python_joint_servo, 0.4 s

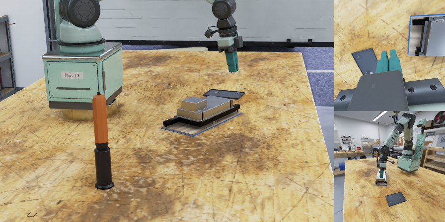R joints -38 48 -26 100 38 31 9, 509 145 146, 16 5 -99, -34 -93 -10, 6. Camera 637 -1728 570, -19 94 -30, 98 19 -2
arm.servo_j([-0.656, 0.846, -0.455, 1.743, 0.672, 0.536, 0.159])
arm.gripper.move(0.006)

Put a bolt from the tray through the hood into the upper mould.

arm.servo_j([-0.388, 0.982, -0.425, 1.491, 0.634, 0.939, 0.106])
arm.gripper.move(0.004)
